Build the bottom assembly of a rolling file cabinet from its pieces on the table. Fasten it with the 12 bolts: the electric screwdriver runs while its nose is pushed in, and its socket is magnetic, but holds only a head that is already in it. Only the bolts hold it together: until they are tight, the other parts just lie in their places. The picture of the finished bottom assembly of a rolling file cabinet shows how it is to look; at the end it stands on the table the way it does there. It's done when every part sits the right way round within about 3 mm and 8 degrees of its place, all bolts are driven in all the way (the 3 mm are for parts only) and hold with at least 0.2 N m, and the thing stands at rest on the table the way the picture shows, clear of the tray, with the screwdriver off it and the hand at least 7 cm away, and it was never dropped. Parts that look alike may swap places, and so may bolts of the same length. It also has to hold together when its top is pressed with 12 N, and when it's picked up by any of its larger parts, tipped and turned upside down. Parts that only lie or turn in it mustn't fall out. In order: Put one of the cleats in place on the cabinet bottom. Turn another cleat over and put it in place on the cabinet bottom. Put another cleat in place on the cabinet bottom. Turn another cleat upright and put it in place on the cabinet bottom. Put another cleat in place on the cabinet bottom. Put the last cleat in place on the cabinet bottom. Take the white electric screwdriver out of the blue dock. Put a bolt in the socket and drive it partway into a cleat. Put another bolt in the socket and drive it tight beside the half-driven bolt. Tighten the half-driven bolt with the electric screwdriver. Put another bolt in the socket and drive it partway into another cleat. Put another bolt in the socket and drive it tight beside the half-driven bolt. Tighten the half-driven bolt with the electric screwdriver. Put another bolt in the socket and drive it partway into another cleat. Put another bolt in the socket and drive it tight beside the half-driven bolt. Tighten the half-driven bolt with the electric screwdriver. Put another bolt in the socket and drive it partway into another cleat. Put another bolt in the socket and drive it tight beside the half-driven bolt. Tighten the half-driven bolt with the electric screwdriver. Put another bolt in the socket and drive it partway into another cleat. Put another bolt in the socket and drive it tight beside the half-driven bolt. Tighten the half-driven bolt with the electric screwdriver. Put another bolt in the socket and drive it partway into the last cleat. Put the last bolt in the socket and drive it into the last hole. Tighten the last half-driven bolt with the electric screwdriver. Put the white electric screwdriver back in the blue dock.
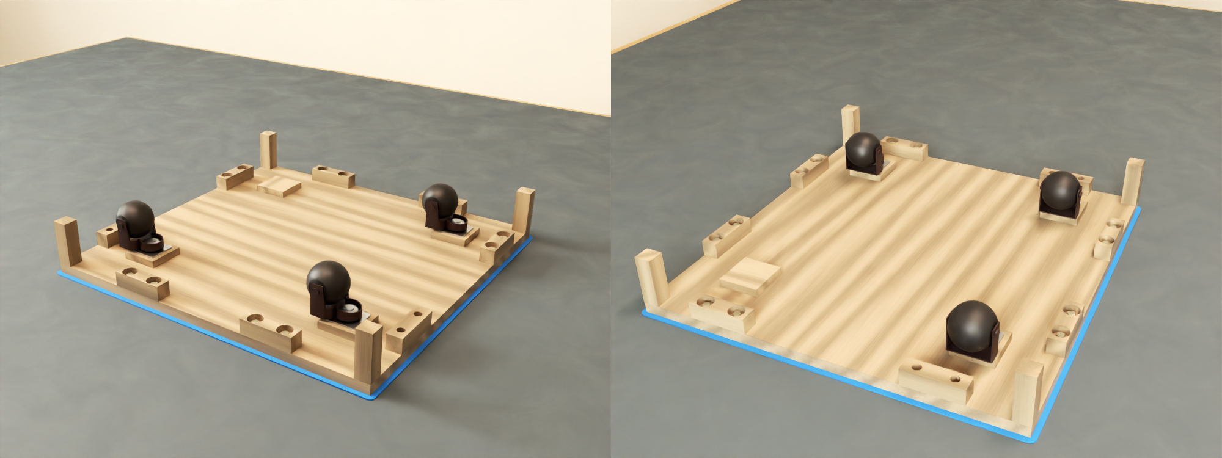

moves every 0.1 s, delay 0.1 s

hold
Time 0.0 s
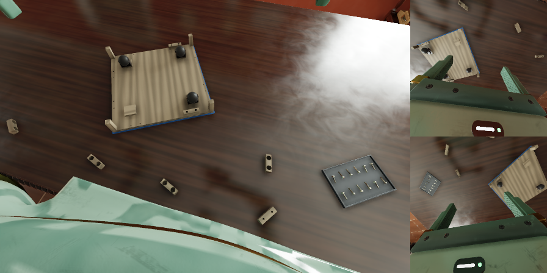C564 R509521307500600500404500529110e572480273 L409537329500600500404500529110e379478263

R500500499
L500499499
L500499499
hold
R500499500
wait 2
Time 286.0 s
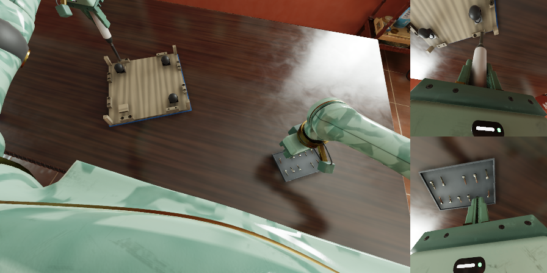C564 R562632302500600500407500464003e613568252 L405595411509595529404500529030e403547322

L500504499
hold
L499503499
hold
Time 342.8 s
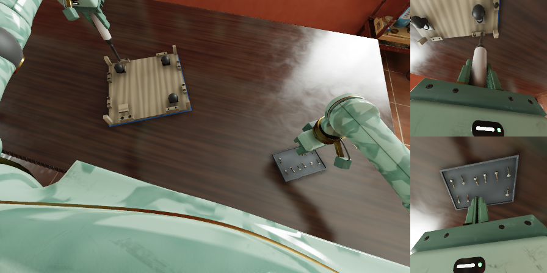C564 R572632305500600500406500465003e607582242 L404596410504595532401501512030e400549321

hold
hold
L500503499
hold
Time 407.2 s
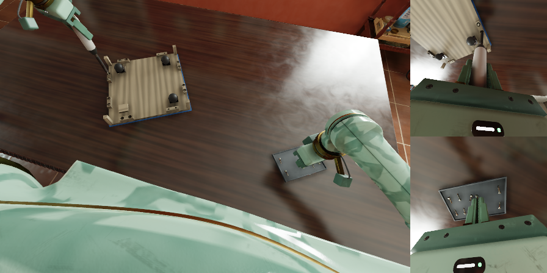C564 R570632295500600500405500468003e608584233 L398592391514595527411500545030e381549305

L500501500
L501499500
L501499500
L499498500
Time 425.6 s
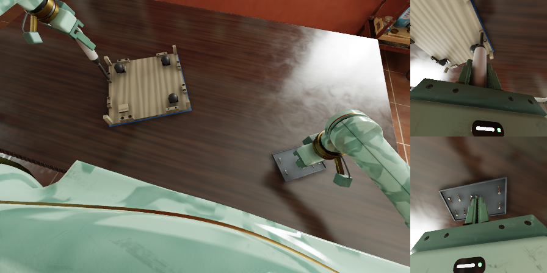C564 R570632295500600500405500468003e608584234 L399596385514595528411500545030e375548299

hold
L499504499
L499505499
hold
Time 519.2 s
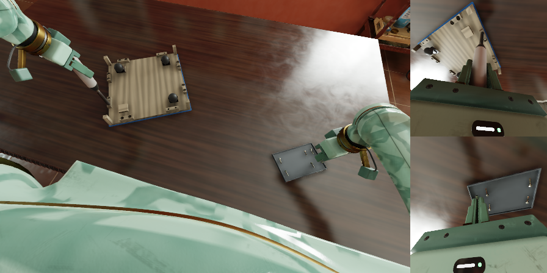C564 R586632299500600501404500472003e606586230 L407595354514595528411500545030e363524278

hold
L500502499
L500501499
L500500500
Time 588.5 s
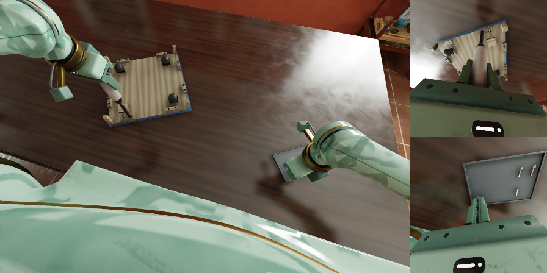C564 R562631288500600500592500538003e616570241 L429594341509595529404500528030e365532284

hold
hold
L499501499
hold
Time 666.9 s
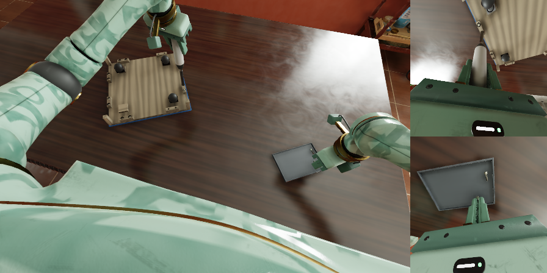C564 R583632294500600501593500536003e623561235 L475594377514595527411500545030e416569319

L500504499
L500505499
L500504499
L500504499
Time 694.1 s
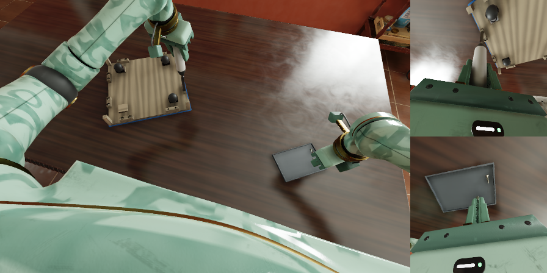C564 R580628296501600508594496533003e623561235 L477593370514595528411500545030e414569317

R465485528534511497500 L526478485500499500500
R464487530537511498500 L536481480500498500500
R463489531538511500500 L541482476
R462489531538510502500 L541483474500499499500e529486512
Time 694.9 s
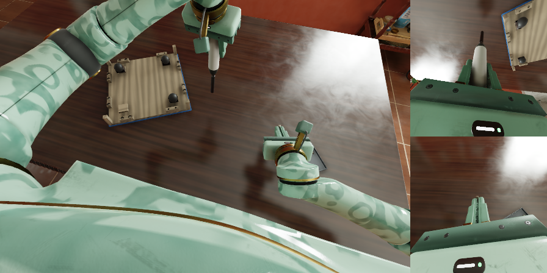C564 R551617320518548586598485488003e604587237 L504578354513595529409500541030e433556328

R468490526531502504500e464517517 L539482476500499499500
R475492520524500503500 L539482476500498500500
R484495512515499502500 L539483475e537479499
R491499505508499501500 L536486476500499499500
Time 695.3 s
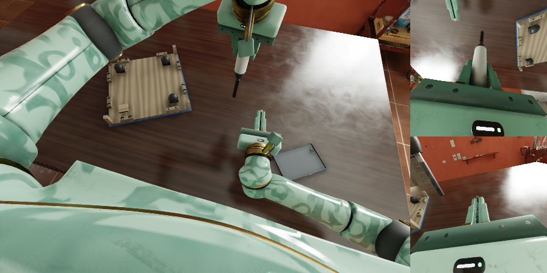C564 R538614332521507598598498479003e588596243 L521572344512595529408500539030e448547329

L529488480501499499500
L521490487
L513493492
L507496496
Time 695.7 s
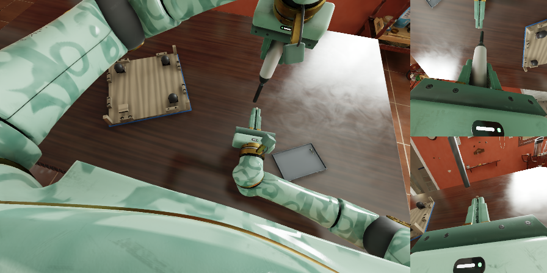C564 R536613333520500598598501480003e586597245 L534567336512595530407500538030e461541328

L503497498
L500498499
hold
hold
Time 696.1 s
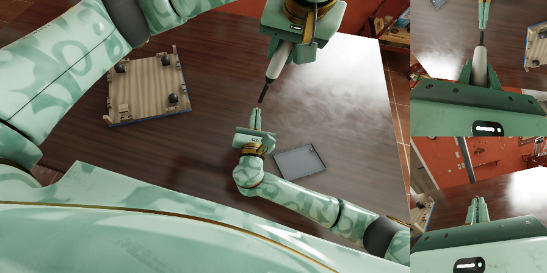C564 R536613333520500598598501480003e586596245 L536566335512595530407500538030e462540327

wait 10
L500500499
L500506498
L500512497e500514498
L500514498
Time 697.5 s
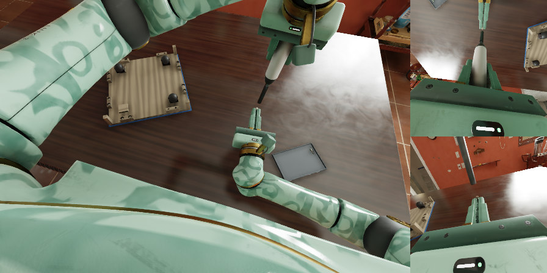C564 R536613333520500598598501480003e586596245 L536567335512595530407500538030e462540327

L500511499
R500498500 L500508498
L499505499
L499504499
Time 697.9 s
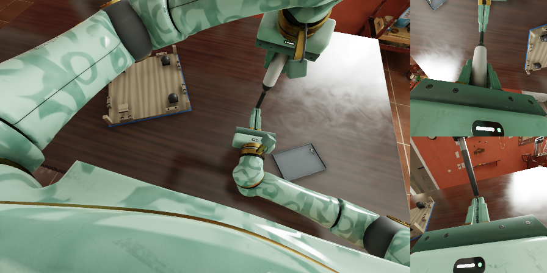C564 R536613333520500598598501480003e586596245 L536572334512595530407500538030e462546326

R499499499501500499509 L499505499
L500505499
R500497500501500500500 L500505500
R500497500 L500504499
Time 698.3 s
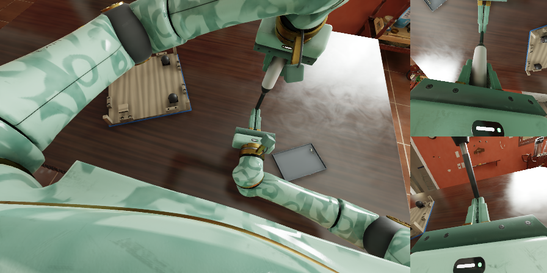C564 R536614333520500598598500480003e586597244 L536574334512595530407500538030e462547326

L499503498
hold
L500501499
L501499500
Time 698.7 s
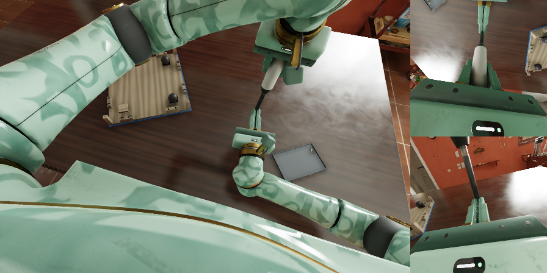C564 R536614333520500598598500480003e586597244 L536574334513594530407500538030e462547326

L501497501499500500500
hold
hold
hold
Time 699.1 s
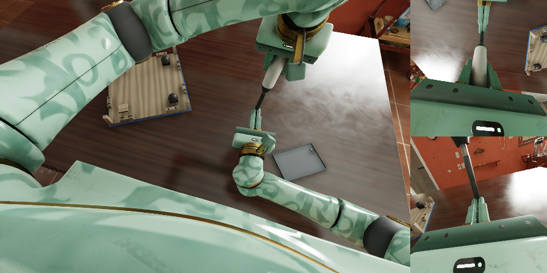C564 R536613333520500598598500480003e586596245 L536574335512595529407500537030e462546326

hold
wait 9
R500499500500500500517
hold
hold
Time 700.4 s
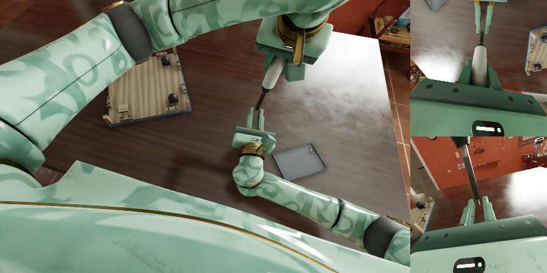C564 R536613333520500598598500480020e586596245 L536574335512595529407500538030e462546326

R499500499
R499500498 L500496499
R498501494 L499488501
R498502488499500500500 L496481504
R501503481496500499500 L485487514e487497505
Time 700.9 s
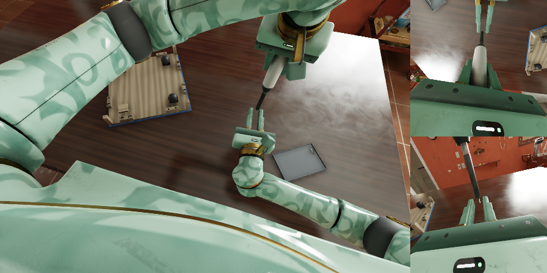C564 R536613332520500598598500480020e586597244 L536572335512595529407500537030e462545327

R506506478491500499500 L472498525500501500500
R516509481483500498500 L465505533
R525510485476499497500 L463506537500501500500e468516502
R530509486473498497500 L463506538
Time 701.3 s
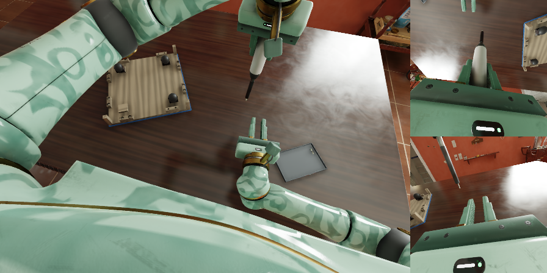C564 R539616324520513597598496481020e591596238 L526570344513595529408501538030e453546329

R530507486472497498500 L463507538500501501500
R529508486471496498500 L461508537500501501500e474517498
R530508487471496498497e529474503 L460510537501501500500
R532509486472495498509 L461510538501501500500
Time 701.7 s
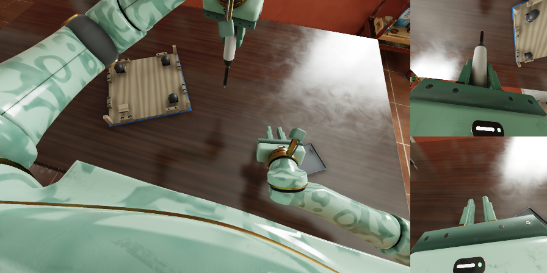C564 R551620319517550585598486489020e604588235 L510574361513595528408501540030e441554329

R533509486472494499497 L462508538500501501500
R533509486471494500500 L463509537500502501500
R533507487471494500497 L463509537
R532507488472493501500 L463508537500501500500
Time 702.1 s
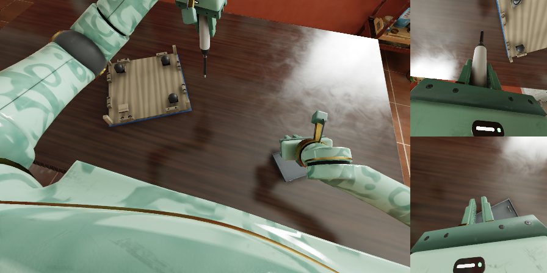C564 R565624313512580559598482504014e615575236 L494578377513595528409500542030e433559327

R531507488472493502497 L464506537
R530506488473493503500 L464506536501501500500
R528504489476493503504 L465506533501501500500
R521502492481494503500 L472504525
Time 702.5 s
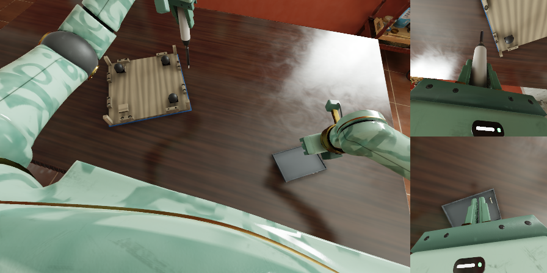C564 R578627308505597524597490521005e620564239 L478582393514595528410500544030e428558326

R514502494486496503500 L481501517
R509502496491498502500 L490499509
R506500498495499500500 L495499504500501500500
L497499501
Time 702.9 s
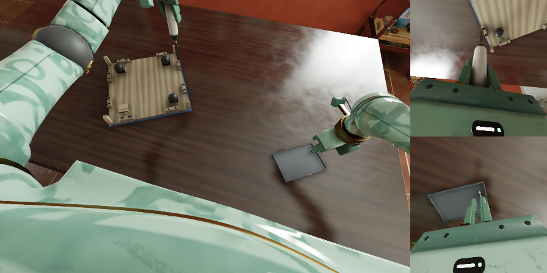C564 R585628305500600503596499529009e621561242 L469584401514595528410500544030e427556327

R501500499499500500500 L499498500
hold
hold
R500499500
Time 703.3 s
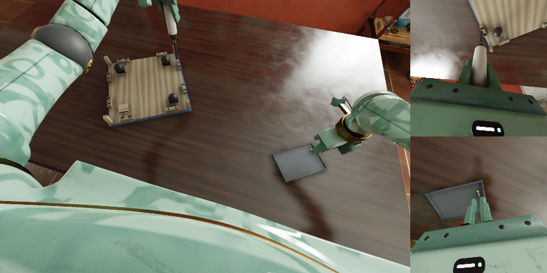C564 R585628305500600500596500529009e621561243 L469584402514595528411500545030e427556327

hold
hold
hold
hold
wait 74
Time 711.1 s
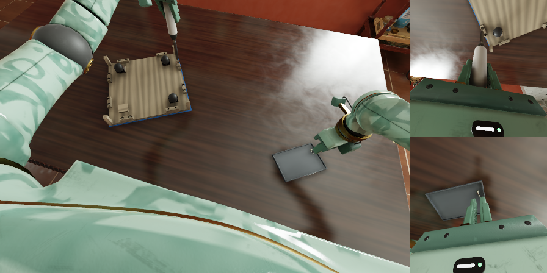C564 R585628305500600500596500529009e621561243 L469584402514595527411500545030e427556327

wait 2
R500500499
R499506499
R499514499
R499515499
R499510499
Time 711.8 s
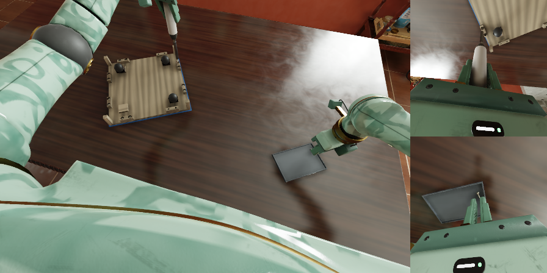C564 R585632305500600500596500529009e620563243 L469584402514595527411500545030e427556327

R499506500
R500504499
R500504499
R500504499
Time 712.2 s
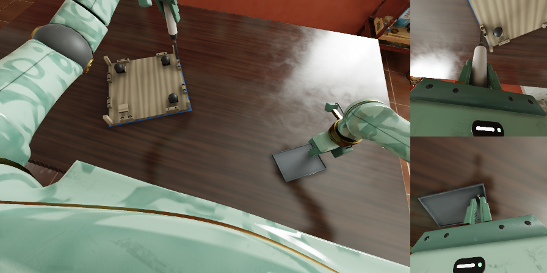C564 R585635305500600500596500529009e619564243 L469584402514595527411500545030e427556327

hold
R500501500
hold
hold
hold
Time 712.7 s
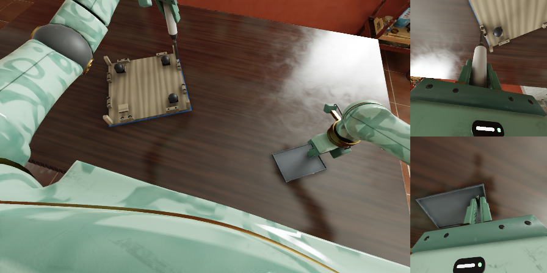C564 R585636305500600500596500529009e619565243 L469584402514595528411500545030e427556327

R500499499500501500497
hold
R500500500500500500497
hold
hold
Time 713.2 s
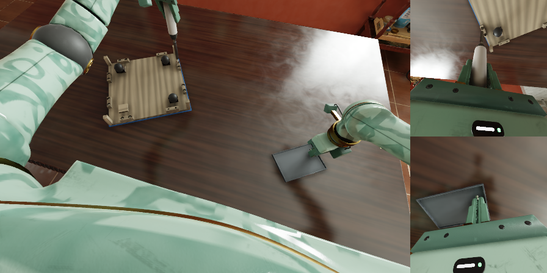C564 R585636305500600500596500529002e619565243 L469584402514595527411500545030e427556327

R500499499500500500504
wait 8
R499497500500500500509
R499493499
R500490499
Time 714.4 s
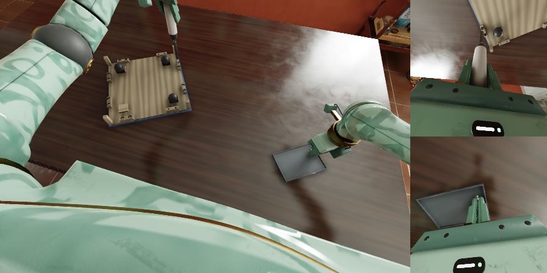C564 R585635305500600500596500529002e619565243 L469584402514595527411500545030e427556327

R501490498500500500509
R500492498
hold
hold
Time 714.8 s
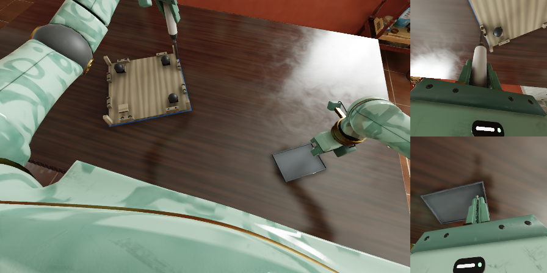C564 R585632305500600500596500529003e620563242 L469584402514595528411500545030e427556327

hold
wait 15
L500504500
L501512500
L501516500
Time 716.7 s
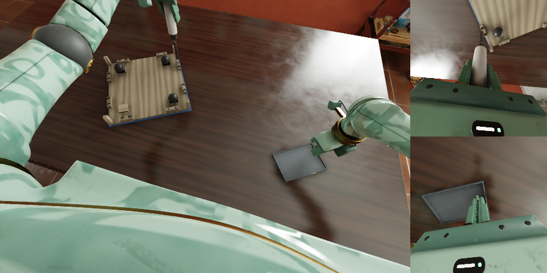C564 R585632305500600500596500529003e620563242 L469585402514595528411500545030e427556327

L500513499
L500507499
L500503499
L500501499
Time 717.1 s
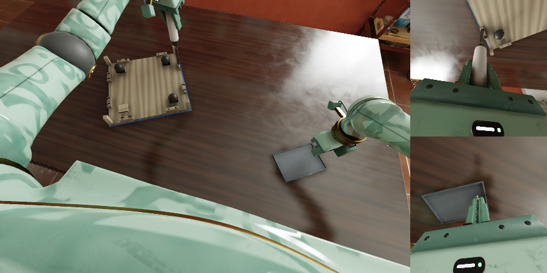C564 R585632305500600500596500529003e620563242 L469591402514595528411500545030e427559326

L500501499
hold
L500500500
hold
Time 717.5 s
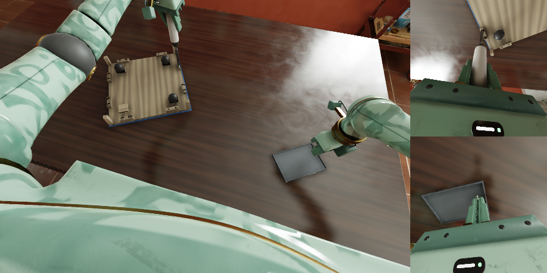C564 R585632305500600500596500529003e620563242 L469592402514595528411500545030e427559326

L498500500
L498500499
L498500497
L500500497
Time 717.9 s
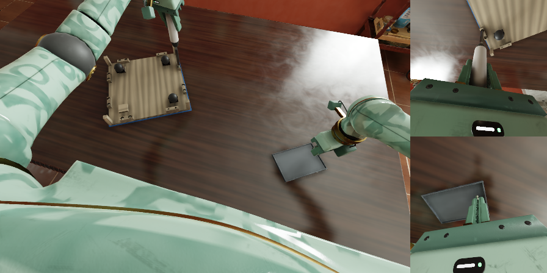C564 R585632305500600500596500529003e620563243 L469592402515595527411501545030e427559326

L501500498
L502499500500500500500
L502498502
hold
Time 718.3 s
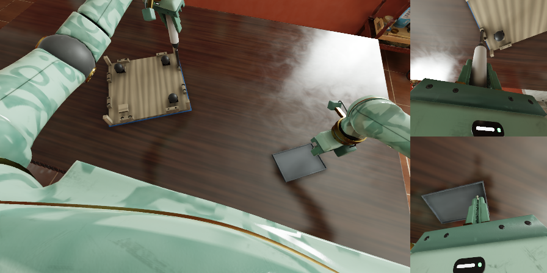C564 R585632305500600500596500529003e620563242 L469592402514595528411500545030e427560326

L499498500
hold
L498499499
hold
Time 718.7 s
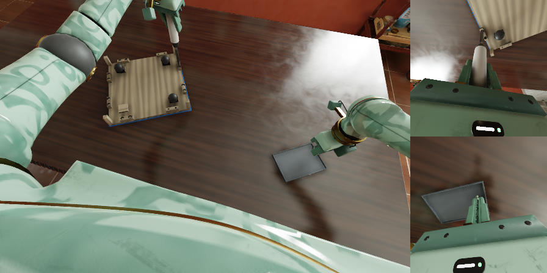C564 R585632305500600500596500529003e620563242 L469592402514595528411500545030e427559326

hold
hold
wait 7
L499499499
L499500499
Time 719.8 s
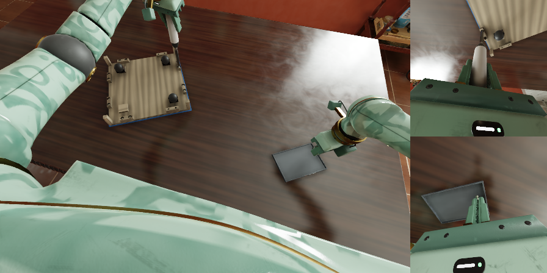C564 R585632305500600500596500529003e620563242 L469592402515595528411500545030e427560326

L499501499
L499502499
L499502499
hold
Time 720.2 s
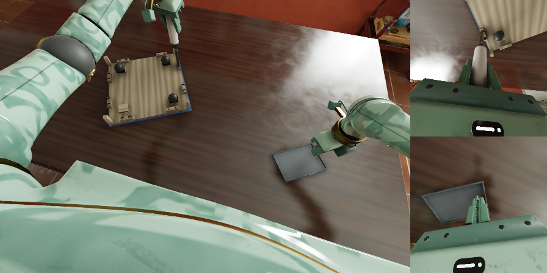C564 R585632305500600500596500529003e620563242 L469593402515595528411501545030e427560326

L500500499
L500500500
hold
L499500500
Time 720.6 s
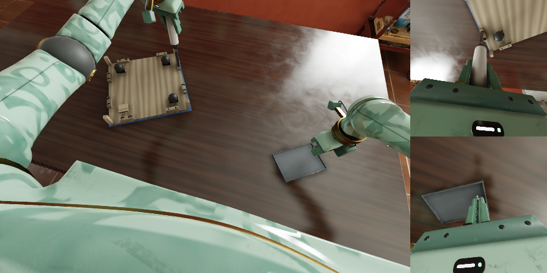C564 R585632305500600500596500529003e620563243 L469594402514595528411500545030e427560326

L499500499
L499501498
L500500497
hold
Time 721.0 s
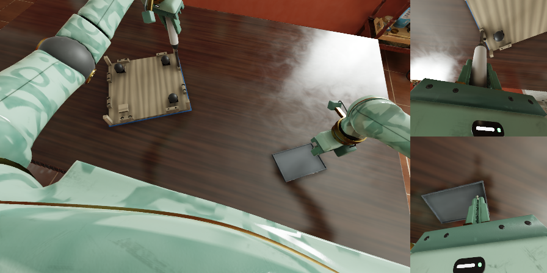C564 R585632305500600500596500529003e620563243 L468594402515595528411501545030e426560325

L502500499
L503500499
L502500500
L501500501
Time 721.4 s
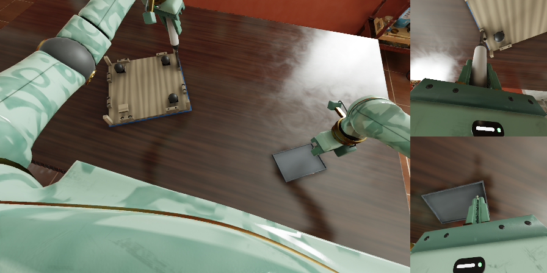C564 R585632305500600500596500529003e620563243 L469594402514595528411500545030e427561325

L500500501
L499500500
hold
L500500499
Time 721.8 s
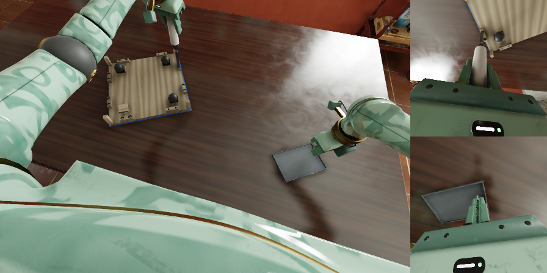C564 R585632305500600500596500529003e620563243 L469594402514595528411500545030e427560326

L500500498
hold
L499501499
hold
